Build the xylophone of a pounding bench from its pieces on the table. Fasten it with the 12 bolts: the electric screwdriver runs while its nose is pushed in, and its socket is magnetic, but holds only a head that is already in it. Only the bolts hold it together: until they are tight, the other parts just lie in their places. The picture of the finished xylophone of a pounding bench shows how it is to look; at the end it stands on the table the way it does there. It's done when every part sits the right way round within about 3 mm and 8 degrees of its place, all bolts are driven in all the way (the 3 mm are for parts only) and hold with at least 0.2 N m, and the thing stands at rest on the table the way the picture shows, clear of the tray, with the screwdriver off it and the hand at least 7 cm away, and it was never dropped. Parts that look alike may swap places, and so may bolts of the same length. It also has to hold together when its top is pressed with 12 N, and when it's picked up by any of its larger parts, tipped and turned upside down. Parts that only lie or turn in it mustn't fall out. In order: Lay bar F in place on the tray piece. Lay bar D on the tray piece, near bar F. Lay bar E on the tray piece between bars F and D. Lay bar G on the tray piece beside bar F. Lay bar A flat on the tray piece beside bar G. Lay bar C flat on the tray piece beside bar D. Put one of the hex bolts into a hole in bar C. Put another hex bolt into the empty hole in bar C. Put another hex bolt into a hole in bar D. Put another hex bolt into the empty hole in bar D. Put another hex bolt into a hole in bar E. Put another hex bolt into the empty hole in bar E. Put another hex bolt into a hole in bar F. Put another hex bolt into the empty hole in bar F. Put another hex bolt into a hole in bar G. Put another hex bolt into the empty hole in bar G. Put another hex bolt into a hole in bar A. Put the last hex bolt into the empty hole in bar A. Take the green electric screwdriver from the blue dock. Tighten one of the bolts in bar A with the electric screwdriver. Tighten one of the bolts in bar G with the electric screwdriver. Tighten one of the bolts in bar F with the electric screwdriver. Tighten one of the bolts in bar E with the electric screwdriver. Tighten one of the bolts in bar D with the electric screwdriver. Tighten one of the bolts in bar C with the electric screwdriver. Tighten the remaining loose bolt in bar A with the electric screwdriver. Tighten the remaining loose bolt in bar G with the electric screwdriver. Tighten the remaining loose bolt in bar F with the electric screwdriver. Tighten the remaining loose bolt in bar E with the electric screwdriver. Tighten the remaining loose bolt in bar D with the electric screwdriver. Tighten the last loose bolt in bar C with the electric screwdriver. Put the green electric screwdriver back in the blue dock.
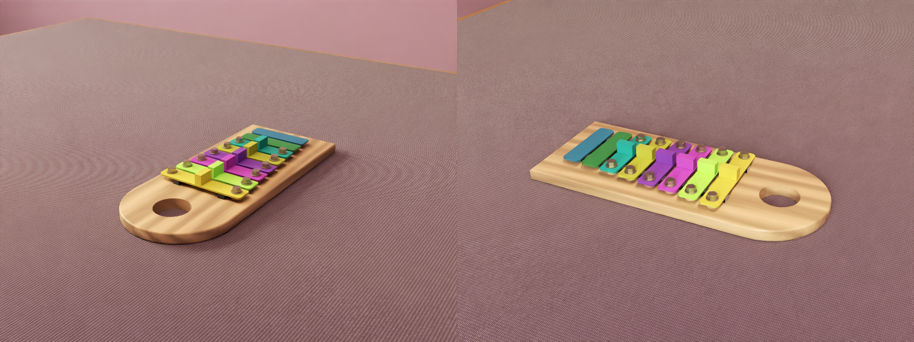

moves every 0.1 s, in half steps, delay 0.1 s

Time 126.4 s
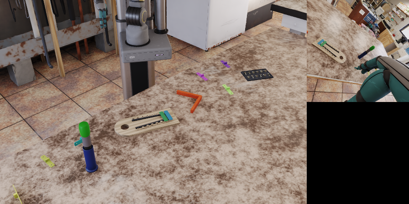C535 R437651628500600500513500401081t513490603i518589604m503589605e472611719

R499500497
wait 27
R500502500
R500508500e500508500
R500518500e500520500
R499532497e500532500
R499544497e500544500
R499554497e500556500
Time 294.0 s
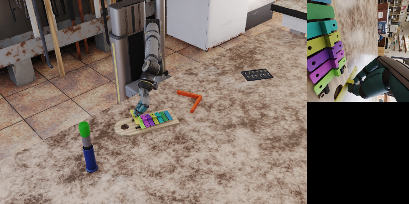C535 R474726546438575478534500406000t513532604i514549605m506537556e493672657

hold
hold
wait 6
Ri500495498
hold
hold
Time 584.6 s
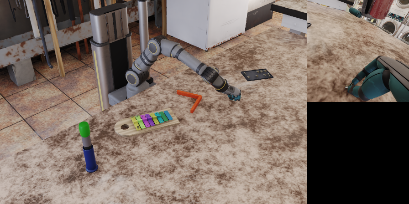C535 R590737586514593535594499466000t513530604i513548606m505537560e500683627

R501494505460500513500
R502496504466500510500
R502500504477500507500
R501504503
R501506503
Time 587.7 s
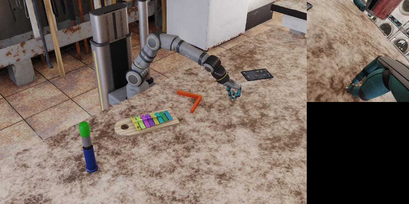C535 R588732586506599511594498466000t513529604i513548606m505537560e497679634

R444456473500504500500
R433462467500506500500
R424472464500506500500
R418482462500506500500
R414490460502506501500
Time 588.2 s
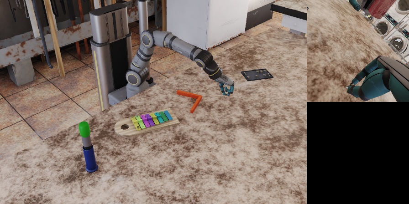C535 R578725581506599510593498463000t513529604i513548606m505537560e491676635

R414496458502506501500
R414498458502506501500
R414500460499506502500
R414500460499508502500
R414500458499508502500
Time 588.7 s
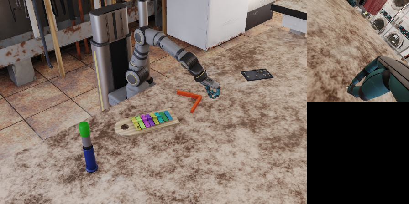C535 R560724573507599510591498459000t513529604i513548606m505537560e483674637

R414500458500508500500
R414500458500506500500
R415500459500506500500
R415500459502506501500
R414500460502508501500
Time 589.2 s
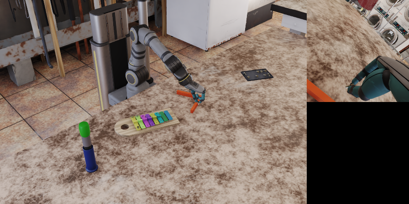C535 R543724565507599509589498455000t513529604i513548606m505537560e477672638

R414498460
R412498459500508500500
R412498459500508500500
R412500459500508500500
R412498459499506502500
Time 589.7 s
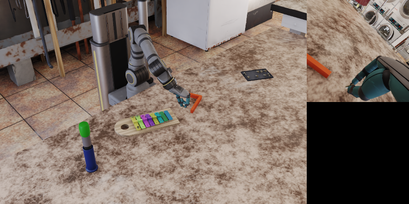C535 R524724556508599509586498450000t513529604i513548606m505537560e475672637

R414498458499506502500
R414500458501506503500
R415502459502508501500
R415502459500508500500
R415502459500508500500
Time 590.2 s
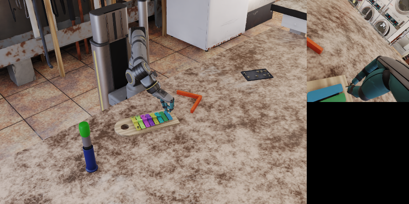C535 R506724548508599509584498446000t513529604i513548606m505537560e475673632

R415504459500506500500
R417508460500506500500e510512460
R419512463500506500500
R429516467499506502500
R439518473499506502500
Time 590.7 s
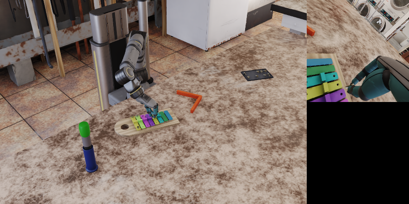C535 R491725540509599509582498442000t513529604i513548606m505537560e476675626

R455518478
R468514483
R480508490500502500500
hold
R497502498
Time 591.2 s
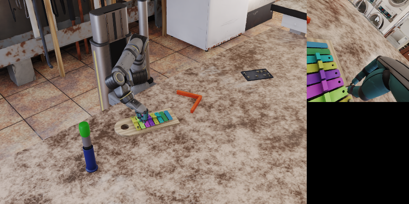C535 R481728536508599508580498440000t513529604i513548606m505537560e476678620

hold
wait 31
R498500499
R498504499501500498500
R498508499
R498512499502500497500
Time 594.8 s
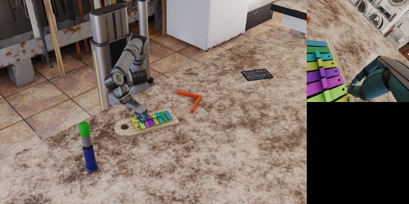C535 R481728536509599508580498440000t513529604i513548606m505537560e476678620

R498514499502500497500
R497512501502500497500
R497510501502500497500
R500508500
R500506500
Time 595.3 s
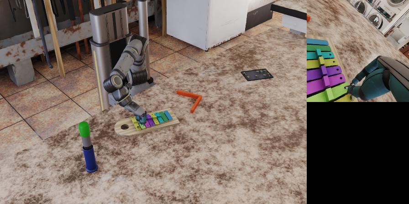C535 R480731536511599510580497440000t513529604i513548606m505537560e476678619

R499506497
hold
R498502496
R499500497497500501500
R499500497496500502500
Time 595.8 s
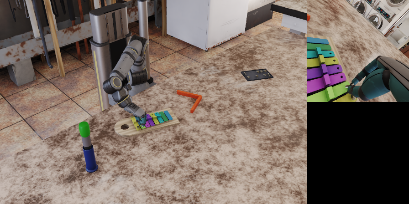C535 R480732536512599510580497440000t513529604i513548606m505537560e476679618

R502500501490500508500
R504500505482500515500
R507498509473500519500
R507498511468500523500
R509498512466500526500
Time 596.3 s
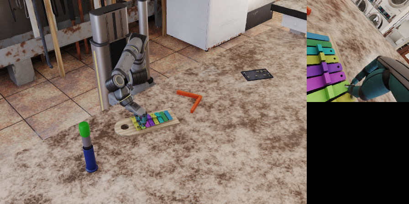C535 R480732536505600501580496440000t513529604i513548606m505537560e475676623

R509500512466500526500
R510502511467500524500
R508502510468500523500
R507502509474500520500
hold
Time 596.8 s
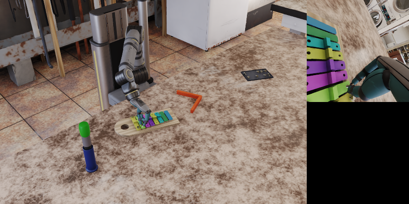C535 R481732538487596476580496440000t513529604i513548606m505537560e470672639

hold
hold
hold
hold
hold
hold
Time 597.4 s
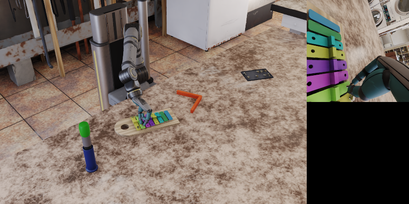C535 R482732538483594471580496441000t513529604i513548606m505537560e469671641

hold
hold
hold
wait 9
R501500498498500499500
R498502499496500495500
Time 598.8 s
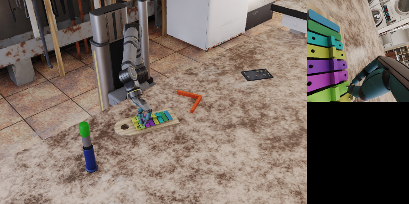C535 R482732538483594471580496441000t513529604i513548606m505537560e469671641

R495502501491500488500
R493504503488500481500
R493504503485500475500
R495504504487500476500
R495504501488500481500
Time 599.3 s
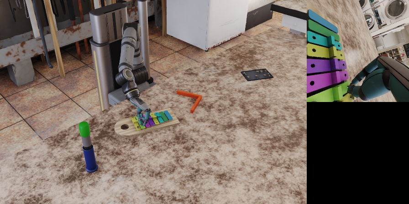C535 R481733538493593465579484441000t513529604i513548606m505537560e467671643

R497504501491500488500
hold
hold
hold
Rt500501500i500499500
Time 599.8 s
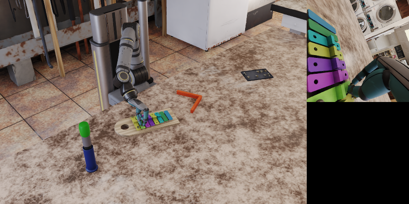C535 R481733538500592460578475442000t513529604i513548606m505537560e466671644

Rt500499500i500501500
Ri500501500
Rt500498500i500502500
Rt500497500i500503500
Rt500498500i499503500
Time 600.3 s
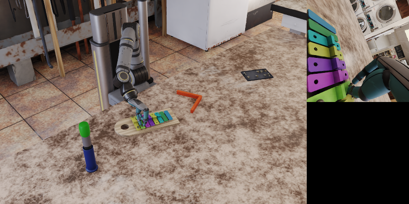C535 R481733538500592460578475442002t513528605i513549606m505537560e466671644

Rm500500501
Ri500501500
Rm500500501
Rm500500501
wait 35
R501496498
R501488498
R509478501500498500500
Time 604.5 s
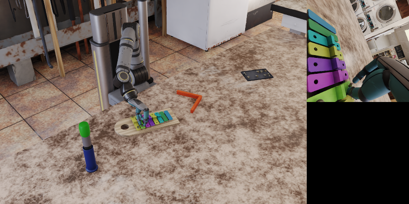C535 R481733538500592460578475442005t513527605i513551606m505537562e466671644

R520472502502496501500
R543470507502492501500
R567470510501488503500
R594476514501484503500
R614482517501482505500
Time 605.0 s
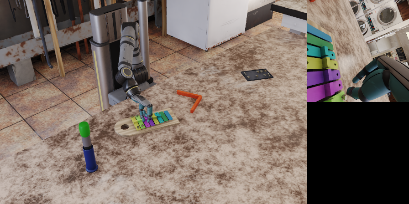C535 R487728539501592461580476445005t513527605i513551606m505537562e465671645

R630488520501480505500
R638490519501478505500
R641490521501476505500
R640490523501476505500
R636490530500476504500
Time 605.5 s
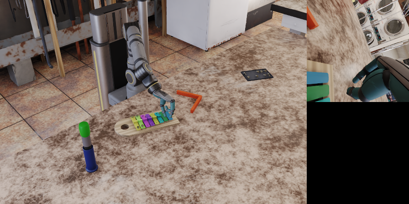C535 R515725543503592462589480458005t513527605i513551606m505537562e469671643

R632492537500478504500
R624494551500478504500
R618496564500478504500
R613498577500478504500
R610500585499478506500
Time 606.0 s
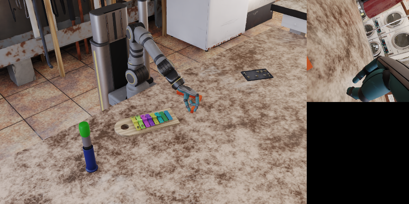C535 R538724551505593463594484471005t513527605i513551606m505537562e473671641

R610498589499478506500
R609498591500478504500
R609498591500478504500
R607500590500478504500
R609500591500478504500
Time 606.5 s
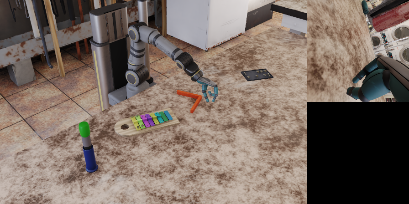C535 R561724569507593463598487486005t513527605i513551606m505537562e476672642

R609500591500478504500
R608502592498478503500
R603502592497480505500
R595502599497480505500
R585502604498480503500
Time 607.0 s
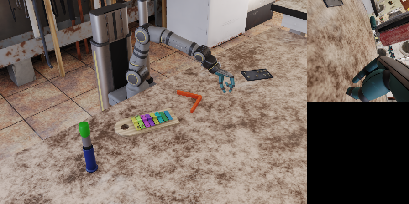C535 R585724590508592463600492503005t513527605i513551606m505537562e487674640

R572504613498480503500
R561506620498480503500
R554506628498480503500
R548506631498480503500
R545508632498480503500
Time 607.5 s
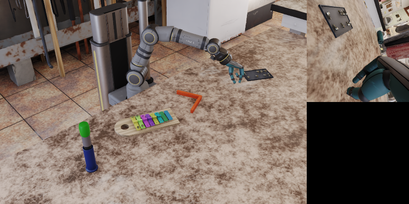C535 R599725614511592462599495517005t513527605i513551606m505537562e493676643

R544508633498480503500e531512530
R543508631498480503500
R543506631498480503500
R539506621498482503500
R535506609498484503500
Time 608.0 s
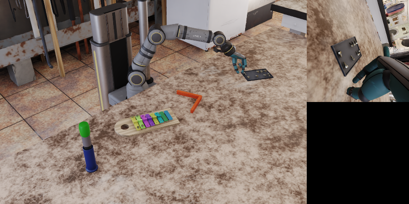C535 R608727641513592463595499530005t513527605i513551606m505537562e501679649

R526506585499486502500
R520504561
R510500534500494500500
R504500516
hold
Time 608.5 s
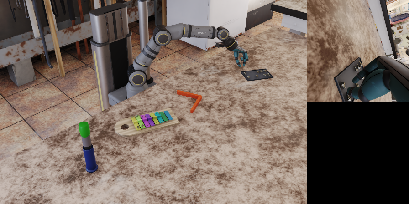C535 R613728655515592463593500537005t513527605i513551606m505537562e505681652

hold
hold
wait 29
R499500497498500499500
R502504497493500496500
R505510496485498494500
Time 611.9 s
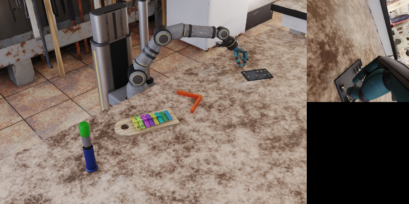C535 R613728656515591462593500538005t513527605i513551606m505537562e505681653

R507516497474496489500
R509522493466496487500
R509524493461496484500
R510526492459496483500
R509526493464494483500
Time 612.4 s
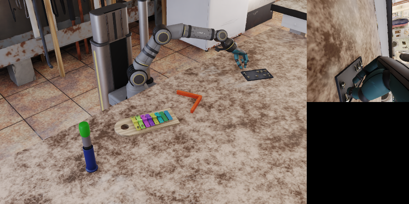C535 R615732654523580445592501539005t513527605i513551606m505537562e504682658

R509526493469494486500
R505526496478496489500
R504524498
R501518498
R501512498
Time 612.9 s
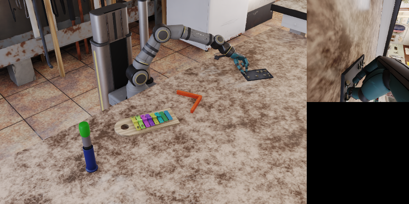C535 R617736653531568433591500542005t513527605i513551606m505537562e504683662

R501508498
R503502499500502500500
R506498501500512500500
R510496503500522500500t500501500
R510496503500530500500
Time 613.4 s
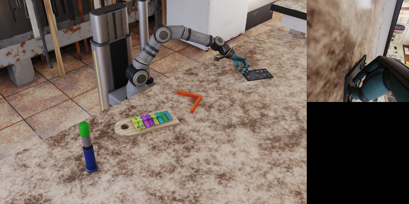C535 R618738653528567432592500539005t513526605i513551606m505537562e506684664

R511500502500532500500
R511504502500534500500
R510506499498534499500
R510504499498534499500
R508500498500530500500
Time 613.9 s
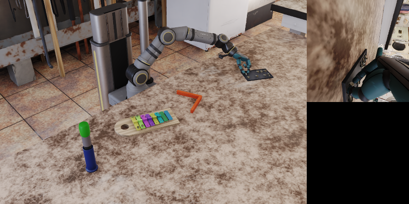C535 R619738653512567427599501517004t513527604i513551606m505537562e513692669

R505498499500522500500
hold
R500502500499504509500
R497504501499500518500
hold
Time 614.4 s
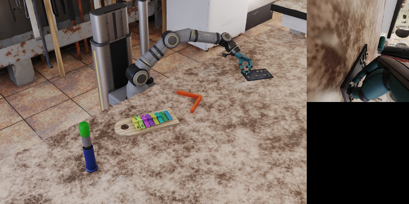C535 R620739654502567426600503505004t513527604i513551606m505537562e517696670

R498502499500500512500
hold
Ri500499499
hold
hold
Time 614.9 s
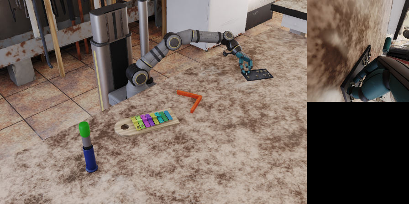C535 R620739654498567425599509505004t513527604i513552605m505537562e518698669

hold
Ri500498500
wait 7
Ri501497499
hold
hold
Ri500498500
Ri500499500
hold
